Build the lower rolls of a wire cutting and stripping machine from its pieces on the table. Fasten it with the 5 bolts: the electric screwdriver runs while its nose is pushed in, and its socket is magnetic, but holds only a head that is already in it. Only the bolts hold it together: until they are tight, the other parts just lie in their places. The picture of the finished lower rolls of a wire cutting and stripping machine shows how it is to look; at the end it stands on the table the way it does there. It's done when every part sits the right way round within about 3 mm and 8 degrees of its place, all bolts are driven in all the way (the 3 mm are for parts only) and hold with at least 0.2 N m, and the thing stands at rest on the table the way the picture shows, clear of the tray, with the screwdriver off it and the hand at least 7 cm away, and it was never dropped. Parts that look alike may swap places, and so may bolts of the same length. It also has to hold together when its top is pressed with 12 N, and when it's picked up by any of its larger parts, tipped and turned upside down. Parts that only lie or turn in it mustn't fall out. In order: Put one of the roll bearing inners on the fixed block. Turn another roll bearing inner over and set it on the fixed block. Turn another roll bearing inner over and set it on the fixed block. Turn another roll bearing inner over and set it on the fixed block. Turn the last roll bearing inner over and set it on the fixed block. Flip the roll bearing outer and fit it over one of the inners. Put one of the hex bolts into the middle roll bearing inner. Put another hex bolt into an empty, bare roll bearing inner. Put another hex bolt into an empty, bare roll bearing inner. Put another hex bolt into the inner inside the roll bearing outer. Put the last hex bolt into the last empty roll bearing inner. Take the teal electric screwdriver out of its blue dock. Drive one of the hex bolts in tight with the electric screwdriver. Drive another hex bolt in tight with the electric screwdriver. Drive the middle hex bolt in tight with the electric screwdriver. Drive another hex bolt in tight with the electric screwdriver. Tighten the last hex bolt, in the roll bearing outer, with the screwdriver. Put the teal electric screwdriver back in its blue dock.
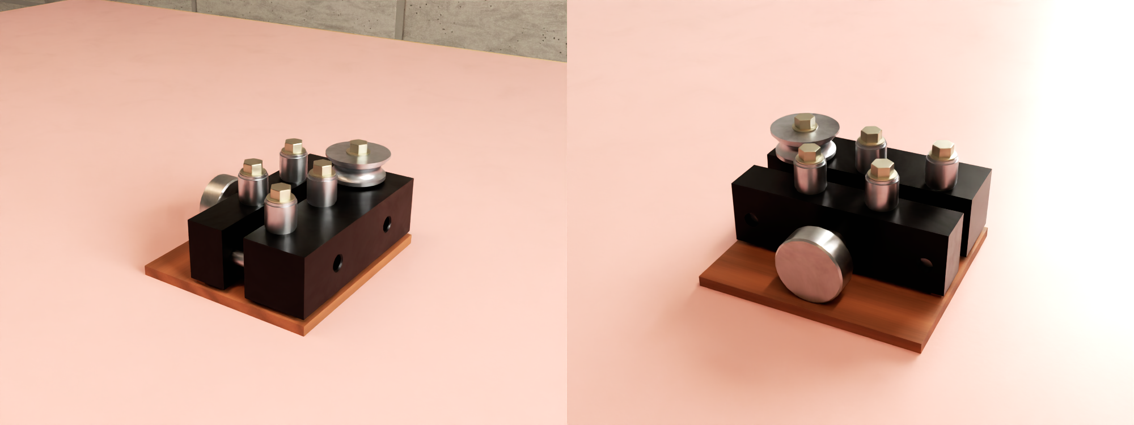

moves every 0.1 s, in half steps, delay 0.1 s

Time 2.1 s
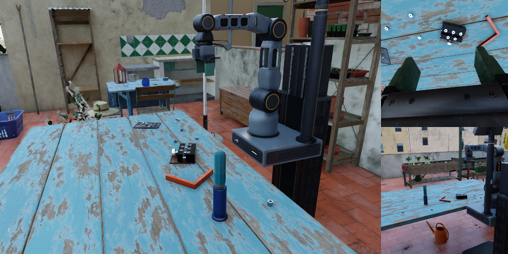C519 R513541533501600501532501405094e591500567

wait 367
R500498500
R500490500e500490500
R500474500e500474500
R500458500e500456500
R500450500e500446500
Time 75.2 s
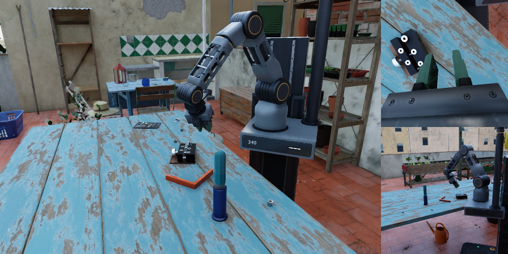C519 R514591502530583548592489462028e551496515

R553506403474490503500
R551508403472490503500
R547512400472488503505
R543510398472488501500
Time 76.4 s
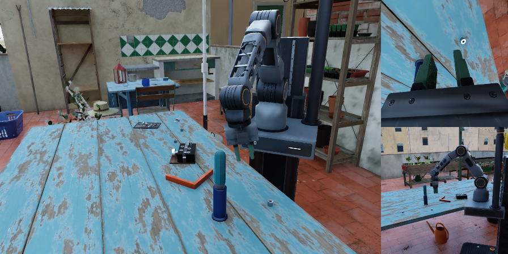C519 R541595439518598499598482496031e565496501

R528504390472488503500
R526502390472488503505
R524504390472488503500
R522504394472490503500
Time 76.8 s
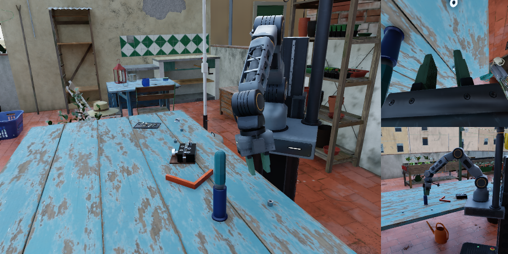C519 R547596417517597481598484508031e567501493

R520502393472490503500
R522502390474490503500
R522502388474490503497
R522504390475490503500
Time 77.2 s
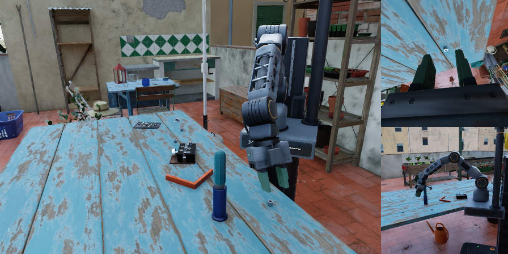C519 R552596395517592465598488518036e567508484

R520506390476490501500
R520520393476492501507
R523534402478492502500
R523554416478492502500
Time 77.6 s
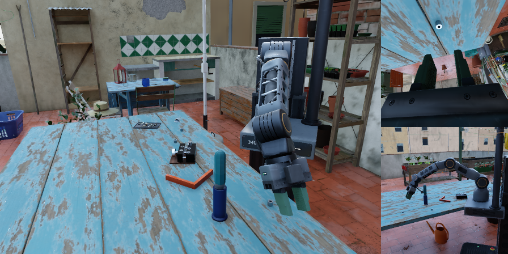C519 R556599373519585452596493526033e568521474

R517574433480492502500
R507582454482494502500
R501576474486496502500
R499562490490498501500
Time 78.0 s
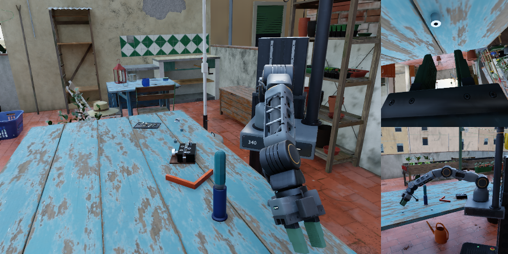C519 R560613360521579442595498532033e569538466

R498546496
R498526500
hold
hold
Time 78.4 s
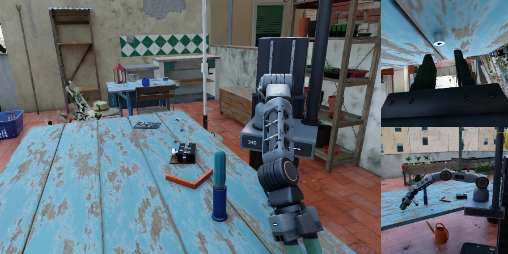C519 R560621360521577440594499533033e568545464

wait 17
R500502500500500500495
R498514500
R496528498
R496532498500500502500
